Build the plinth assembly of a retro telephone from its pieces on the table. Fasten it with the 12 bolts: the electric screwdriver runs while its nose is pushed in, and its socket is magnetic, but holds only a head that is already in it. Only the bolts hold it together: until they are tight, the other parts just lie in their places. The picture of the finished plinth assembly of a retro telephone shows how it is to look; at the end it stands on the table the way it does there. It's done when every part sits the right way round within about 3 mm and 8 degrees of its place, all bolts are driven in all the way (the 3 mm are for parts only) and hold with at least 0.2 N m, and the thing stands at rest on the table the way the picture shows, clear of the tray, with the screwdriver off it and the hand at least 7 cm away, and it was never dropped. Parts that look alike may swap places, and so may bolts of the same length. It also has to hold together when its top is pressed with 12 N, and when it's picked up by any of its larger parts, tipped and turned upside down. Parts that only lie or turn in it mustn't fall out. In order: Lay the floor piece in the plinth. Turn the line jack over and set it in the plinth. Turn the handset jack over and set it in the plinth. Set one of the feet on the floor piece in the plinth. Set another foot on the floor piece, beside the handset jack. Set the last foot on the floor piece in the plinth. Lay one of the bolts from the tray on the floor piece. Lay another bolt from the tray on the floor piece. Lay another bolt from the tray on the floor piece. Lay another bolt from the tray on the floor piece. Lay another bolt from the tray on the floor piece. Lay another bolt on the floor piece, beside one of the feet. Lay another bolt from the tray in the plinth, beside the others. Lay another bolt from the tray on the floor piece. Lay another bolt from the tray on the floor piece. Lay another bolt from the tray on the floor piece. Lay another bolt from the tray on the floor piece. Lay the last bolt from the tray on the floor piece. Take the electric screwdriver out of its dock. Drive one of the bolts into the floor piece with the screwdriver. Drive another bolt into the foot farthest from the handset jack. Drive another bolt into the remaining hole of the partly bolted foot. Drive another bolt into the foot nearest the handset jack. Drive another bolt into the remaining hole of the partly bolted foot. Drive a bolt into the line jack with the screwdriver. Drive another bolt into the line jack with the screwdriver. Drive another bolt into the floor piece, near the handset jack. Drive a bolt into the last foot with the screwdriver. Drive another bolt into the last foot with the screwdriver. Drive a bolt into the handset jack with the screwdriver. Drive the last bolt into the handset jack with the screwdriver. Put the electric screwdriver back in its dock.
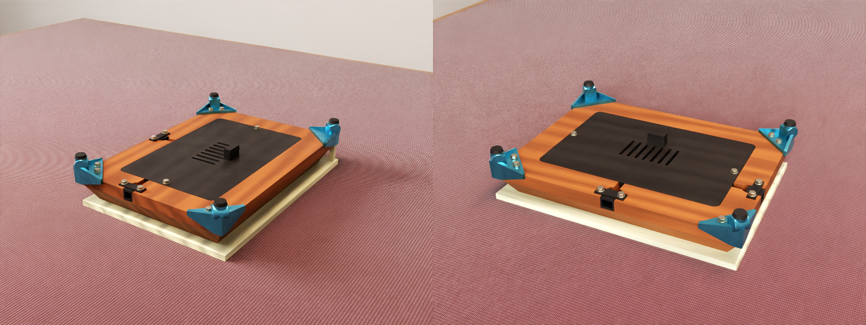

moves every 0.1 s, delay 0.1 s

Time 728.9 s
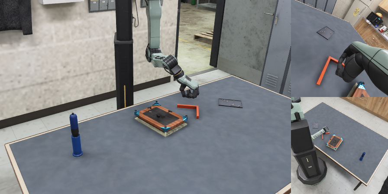C525 R568677632502600506596499472000t522548628i525564630m508552584r486550575e517635712

R479499493499517500500
R479500493499517500500
R479500492499517500500
R479499492499516500500
